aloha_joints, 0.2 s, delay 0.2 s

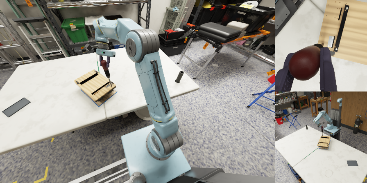R joints -5 34 16 67 -24 120 15, 543 202 297, -41 31 -86, 59 80 1, 34. Torso joints 417. Base. Camera 11 159 638, 59 -21 -78, -34 -94 0
[-0.090, 0.597, 0.284, 1.178, -0.417, 2.087, 0.268, 0.48, 0.417, 0.000, 0.000, 0.000]

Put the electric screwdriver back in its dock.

[-0.088, 0.596, 0.285, 1.180, -0.409, 2.082, 0.267, 0.36, 0.417, 0.000, 0.000, 0.000]
